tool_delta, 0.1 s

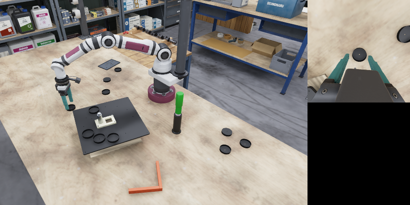R -477 772 989, 0 100 0, 3 0 100, 61. Camera 810, 0 61 79, 100 -1 0

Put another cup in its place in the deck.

R500501507500500500499
